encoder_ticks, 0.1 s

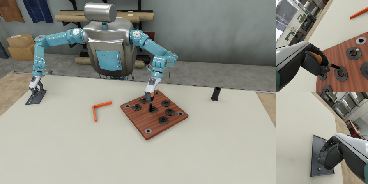R joints 69 79 -66 111 49 -57 57, 543 -423 780, 1 1 -100, 97 -25 1, 0, tips 18 40 105, 19 54 107, 7 45 64. L joints 67 59 -30 91 68 -77 -4, 614 403 890, 4 7 -100, -94 34 -1, 21, tips 15 -22 125, 24 -60 126, 6 -57 126. Torso joints 164. Base. Camera 1351 481 1550, -76 -16 -63, -18 98 -3
2829,2950,1301,3314,2607,1396,2696,0,18,40,105,19,54,107,7,45,64,2810,2719,1711,3088,2816,1167,2003,21,15,-22,125,24,-60,126,6,-57,126,164,0,0,2048

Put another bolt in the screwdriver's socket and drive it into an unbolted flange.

2837,2948,1305,3317,2616,1388,2673,0,18,42,105,20,51,105,7,45,64,2811,2718,1711,3086,2817,1164,2003,6,17,-37,122,23,-50,123,6,-54,125,164,0,0,2048
